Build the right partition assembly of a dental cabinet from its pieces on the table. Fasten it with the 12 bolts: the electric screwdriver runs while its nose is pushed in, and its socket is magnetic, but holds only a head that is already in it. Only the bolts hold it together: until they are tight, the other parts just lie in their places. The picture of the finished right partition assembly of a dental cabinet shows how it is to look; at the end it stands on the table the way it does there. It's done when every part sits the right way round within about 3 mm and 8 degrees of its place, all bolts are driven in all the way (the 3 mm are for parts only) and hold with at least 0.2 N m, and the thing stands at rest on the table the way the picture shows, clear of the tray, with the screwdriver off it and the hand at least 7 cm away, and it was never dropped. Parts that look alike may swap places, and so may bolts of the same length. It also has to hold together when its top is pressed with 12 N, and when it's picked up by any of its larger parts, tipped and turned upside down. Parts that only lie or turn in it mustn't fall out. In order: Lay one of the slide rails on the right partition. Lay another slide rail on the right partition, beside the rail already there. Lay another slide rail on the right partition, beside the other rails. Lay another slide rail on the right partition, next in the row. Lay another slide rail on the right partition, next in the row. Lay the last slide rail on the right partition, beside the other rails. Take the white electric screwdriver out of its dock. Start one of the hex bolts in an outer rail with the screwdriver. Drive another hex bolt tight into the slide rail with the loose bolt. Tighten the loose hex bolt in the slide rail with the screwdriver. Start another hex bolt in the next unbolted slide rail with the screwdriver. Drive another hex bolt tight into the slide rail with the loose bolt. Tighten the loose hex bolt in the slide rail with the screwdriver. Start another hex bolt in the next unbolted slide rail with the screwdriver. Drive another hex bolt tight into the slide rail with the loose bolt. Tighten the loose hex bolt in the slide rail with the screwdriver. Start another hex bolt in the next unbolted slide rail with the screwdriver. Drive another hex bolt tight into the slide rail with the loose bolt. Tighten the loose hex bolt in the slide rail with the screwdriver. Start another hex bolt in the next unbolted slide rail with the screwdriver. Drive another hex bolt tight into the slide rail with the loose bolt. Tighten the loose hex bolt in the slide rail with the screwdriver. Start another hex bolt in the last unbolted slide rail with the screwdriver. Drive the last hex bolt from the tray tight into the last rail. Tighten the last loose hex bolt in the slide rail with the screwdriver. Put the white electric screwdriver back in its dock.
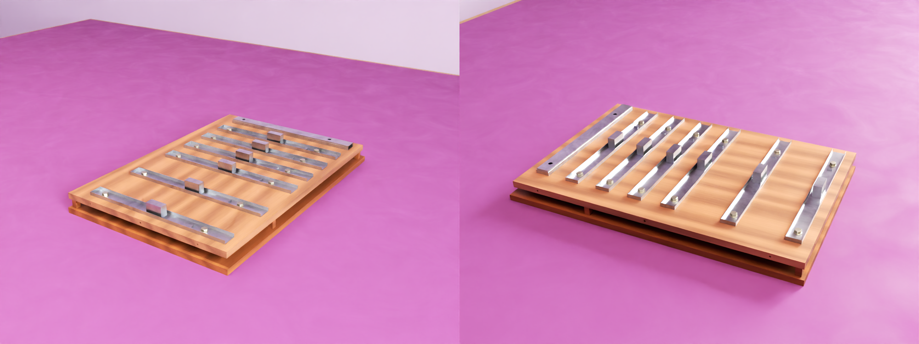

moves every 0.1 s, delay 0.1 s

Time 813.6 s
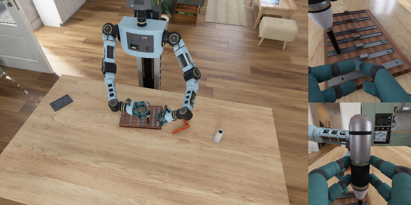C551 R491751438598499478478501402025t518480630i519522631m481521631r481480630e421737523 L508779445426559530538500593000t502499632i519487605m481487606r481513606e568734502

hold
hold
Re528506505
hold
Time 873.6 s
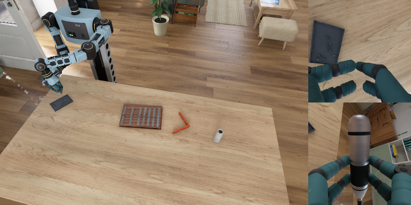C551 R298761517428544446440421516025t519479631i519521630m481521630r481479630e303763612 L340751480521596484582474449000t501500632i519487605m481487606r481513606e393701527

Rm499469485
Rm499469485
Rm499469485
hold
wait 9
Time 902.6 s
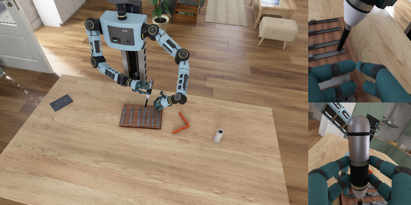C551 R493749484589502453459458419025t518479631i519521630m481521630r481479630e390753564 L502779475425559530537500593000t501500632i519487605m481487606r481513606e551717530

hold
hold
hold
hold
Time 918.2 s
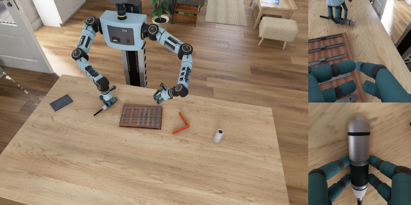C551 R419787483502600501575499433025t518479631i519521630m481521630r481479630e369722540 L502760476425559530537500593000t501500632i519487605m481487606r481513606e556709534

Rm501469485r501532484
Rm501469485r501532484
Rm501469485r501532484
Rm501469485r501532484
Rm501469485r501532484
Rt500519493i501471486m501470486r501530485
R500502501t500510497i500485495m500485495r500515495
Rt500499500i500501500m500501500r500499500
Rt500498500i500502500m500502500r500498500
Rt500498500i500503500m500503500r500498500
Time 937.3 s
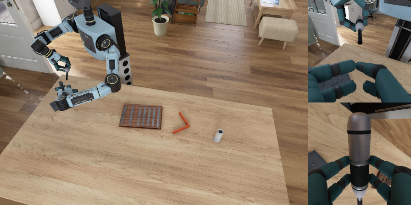C551 R346732523551586507582449526026t518479630i519521631m481521631r481479631e290715583 L358735475475536590596500527000t501500632i519487605m481487606r481513606e441712461

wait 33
R501499502500501499500 L500499502499501500500
R507499504501507498500 L497499503496506501500
R513499505502514495500 L494500504493512502500
R521500506503523492500 L488502506488520503500
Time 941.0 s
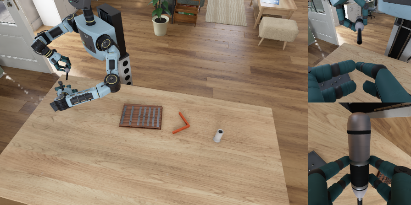C551 R348732524553585506582448523026t518479630i519521631m481521631r481479631e290715584 L358735475478538590597501523000t501500632i519487605m481487606r481513606e440712461

R525502505504530489500 L483504507484525504500
R528504502504534488500 L479507509482529505500
R528507499504536487500 L476510510481531506500
R526510494504536487500 L474514511481531506500e440487508
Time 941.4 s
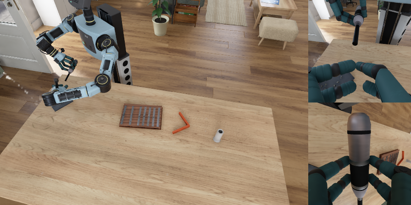C551 R356734524561579490578438493026t518479630i519521631m481521631r481479631e290720589 L353737478501552585600507494000t501500632i519487605m481487606r481513606e426711461

R524513489505537486500 L472517513480531505500e441480511
R521515484505537486500 L470521513480531505500e442475514
R519518480504537486500 L470525513480532506500e444474519
R516520476504537486500 L470529512480532506500
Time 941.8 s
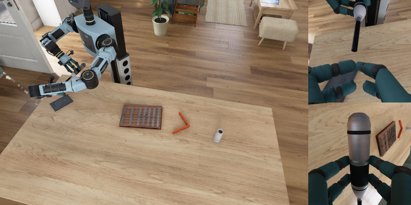C551 R365738519563571467558430460026t518479630i519521631m481521631r481479631e291726595 L344744481525569568590508458000t501500632i519487605m481487606r481513606e407706464

R513523473504537486500 L470531513479532506500
R510526470504537487500 L471535513479532506500
R506528467504537487500 L472538513479532507500
R502531464504537487500 L473542513480532507500
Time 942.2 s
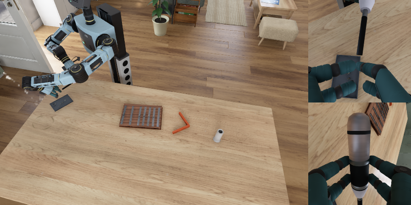C551 R369746508554564446525426437026t518479630i519521631m481521631r481479631e295733596 L335756485540583538569500428000t501500632i519487605m481487606r481513606e390702472

R499534462504537487500 L475544512480532507500
R497537461504537487500 L479546512480532507500e474507528
R495538463503535488500 L482546510481530506500
R494534468503530490500 L487540509484526506500
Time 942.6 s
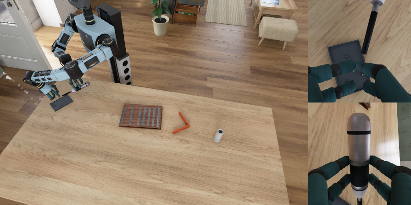C551 R368758494537561430486429431026t518479630i519521631m481521631r481479631e306744595 L328771488542591504539486409000t501500632i519487605m481487606r481513606e379704482

R494527476502523493500 L491531507488520505500
R496516485501514496500 L496520505493513503500
hold
hold
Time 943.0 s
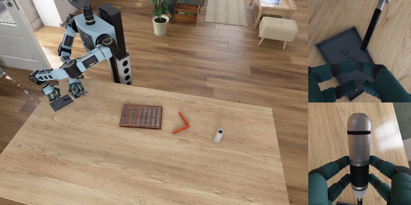C551 R365766486524560424464433435026t518479630i519521631m481521631r481479631e316751593 L325781489537591484520475405000t501500632i519487605m481487606r481513606e376707488

hold
R501499501
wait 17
R500500501 L500500501
R497506502500501500500 L499506502
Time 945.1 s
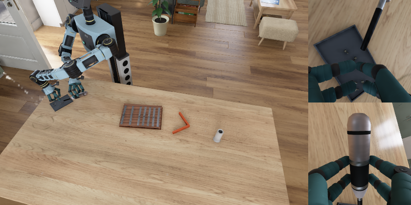C551 R365767485523560424463433436026t518479630i519521631m481521631r481479631e317751593 L325782489537591483519475405000t501500632i519487605m481487606r481513606e376707488

R494513502500502500500 L497514504499499501500
R493516502 L498517504
R494515502 L499516504
R496512502 L500513502
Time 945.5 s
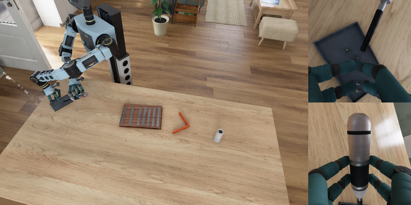C551 R364770486522560423462433436026t518479630i519521631m481521631r481479631e317752595 L324785490536592483520474405000t501500632i519487605m481487606r481513606e375709490

R498509502 L501510502
R500505501 L501507501
R500504501 L501505501
R500503501 L501504500
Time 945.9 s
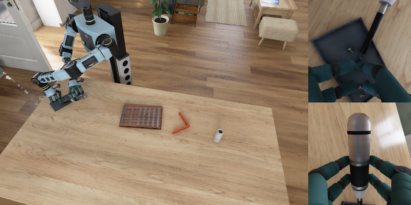C551 R362774486522560423462433436026t518479630i519521631m481521631r481479631e317753596 L324789490536592482520474406000t501500632i519487605m481487606r481513606e374712492

R500503501 L500501501
L500502501t500499500
R500502500i500468484
Lt499499500
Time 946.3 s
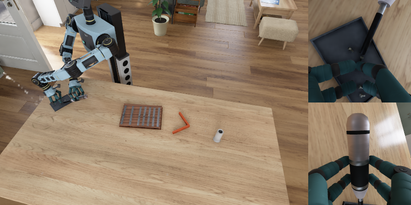C551 R362775486522560423463432436026t518478631i519520631m481521631r481479631e317753597 L324789490536592482520474406000t502500632i519487605m481487606r481513606e374712493

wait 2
L501502500
Rt501521492
Lt499499499
hold
Rt500520492
hold
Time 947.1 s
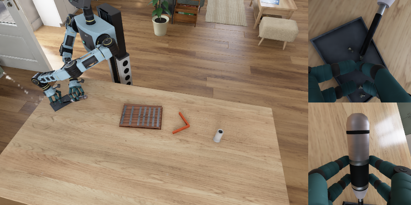C551 R362775486521560423463432436026t518478631i519520631m481521631r481479631e317753597 L324789490536591482520474406000t502500633i519487605m481487606r481513606e374712493

hold
R499499500
R498499500 Lt498499499
hold
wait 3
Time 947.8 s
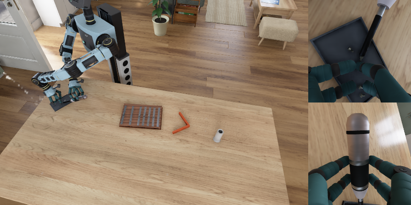C551 R362775486521560423463432436026t518478631i519520631m481521631r481479631e317753597 L324789490536591482520474406000t501500632i519487605m481487606r481513606e374712493

hold
Lt499499498
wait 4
Lt498499499
Rt500521492
R499499500
R498500500 Lt498498499
R497500500 Lt498497499
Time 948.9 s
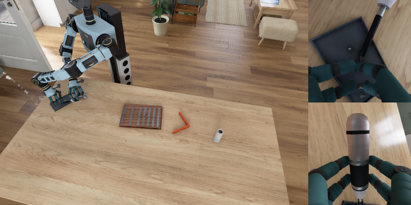C551 R362775486522560423463432436026t518478631i519520631m481521631r481479631e317753597 L324789490536592482520474406000t502500632i519487605m481487606r481513606e374712493

R497500501
R497499501
Ri500469484
R498500501 L501506501t499498499
